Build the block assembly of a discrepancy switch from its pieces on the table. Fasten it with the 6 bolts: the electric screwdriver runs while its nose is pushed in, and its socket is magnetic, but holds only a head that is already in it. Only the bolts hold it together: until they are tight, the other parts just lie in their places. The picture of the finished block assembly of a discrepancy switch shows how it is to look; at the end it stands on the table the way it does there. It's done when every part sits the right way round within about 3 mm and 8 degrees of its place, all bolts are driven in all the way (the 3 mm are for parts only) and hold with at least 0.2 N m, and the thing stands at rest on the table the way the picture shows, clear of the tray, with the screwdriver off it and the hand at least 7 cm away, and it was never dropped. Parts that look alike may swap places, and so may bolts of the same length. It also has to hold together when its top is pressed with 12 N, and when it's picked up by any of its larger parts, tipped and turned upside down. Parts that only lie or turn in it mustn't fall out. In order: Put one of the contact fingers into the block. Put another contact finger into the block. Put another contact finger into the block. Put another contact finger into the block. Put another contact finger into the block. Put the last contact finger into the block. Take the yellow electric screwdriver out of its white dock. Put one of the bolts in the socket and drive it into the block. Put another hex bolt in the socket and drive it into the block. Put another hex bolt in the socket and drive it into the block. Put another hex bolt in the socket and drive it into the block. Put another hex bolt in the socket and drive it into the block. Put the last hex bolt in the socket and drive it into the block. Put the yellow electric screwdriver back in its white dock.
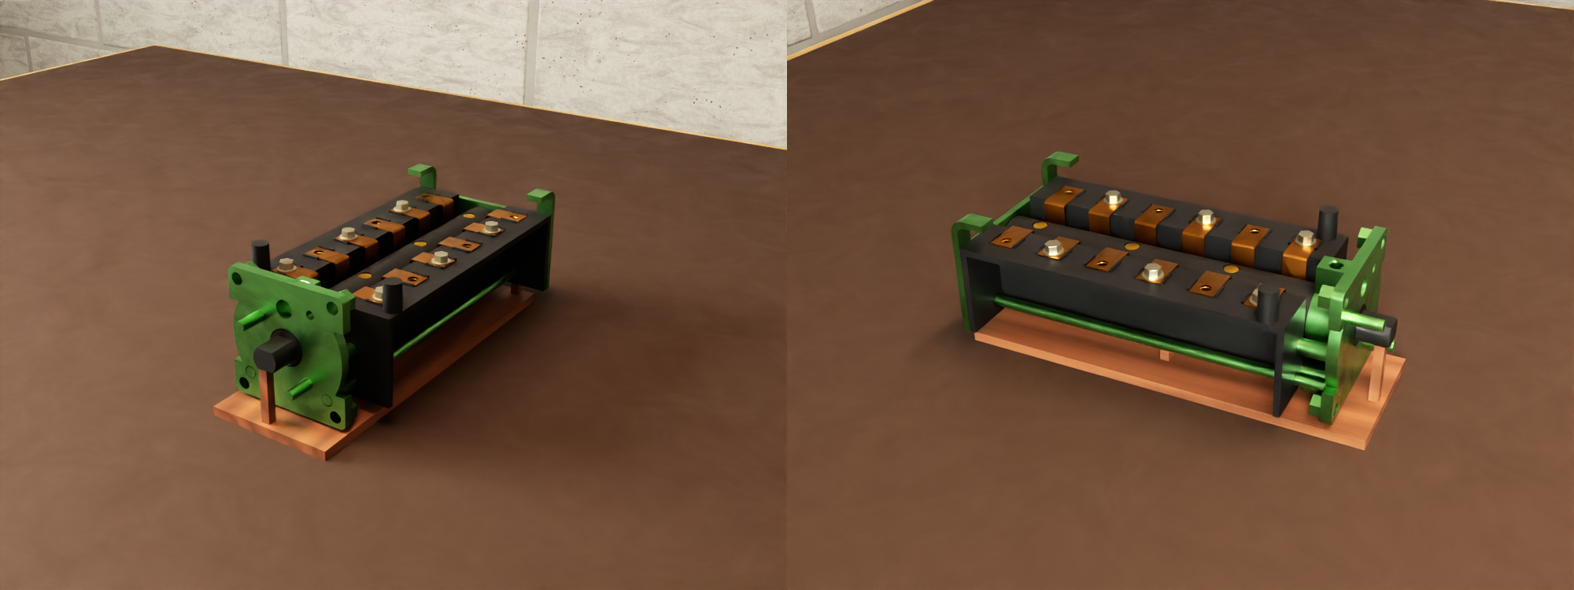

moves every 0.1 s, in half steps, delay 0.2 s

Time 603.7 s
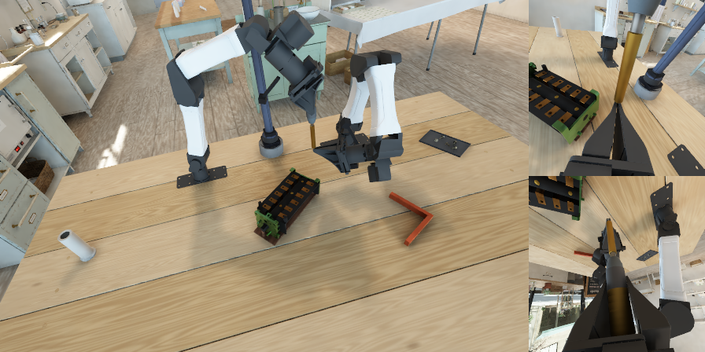C544 R524599413566575494510499599030 L525636417408534522527510596002

R513476499500500496500 L500500500496500500500
R512466497500500489500 L500500500496500500500
R513460499 L499502503497502499500
R513458501497500484500 L501504502497502499500
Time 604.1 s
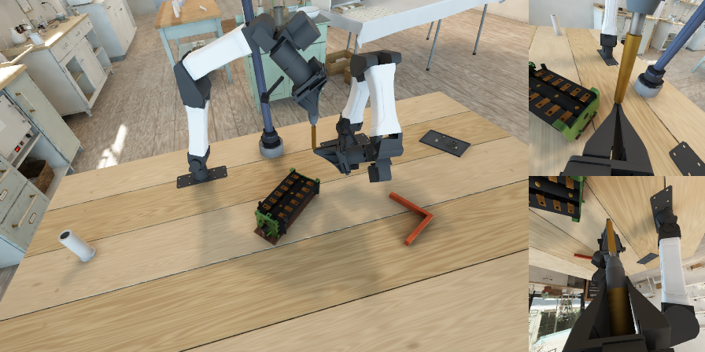C544 R526600413564577495510498599030 L525637417409536522528512595002

R513456499 L501506502
R513456499 L501506502
hold
hold
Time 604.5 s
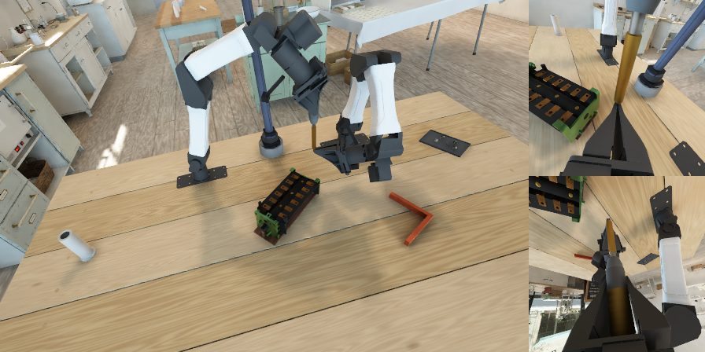C544 R526599413563578495510499599030 L525637417409536522528512595002

hold
hold
hold
hold
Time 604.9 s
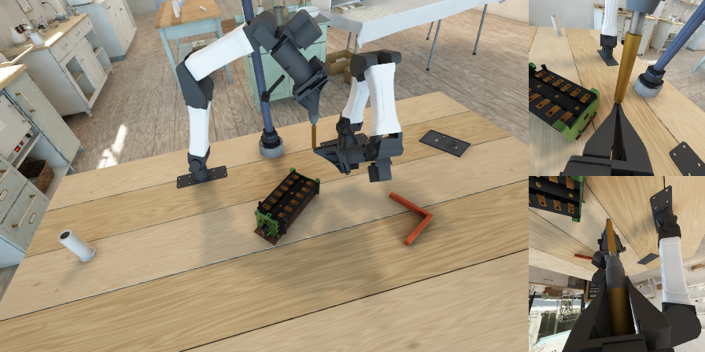C544 R526599413563577495510498599030 L525636417409535522528512595002

hold
hold
hold
hold
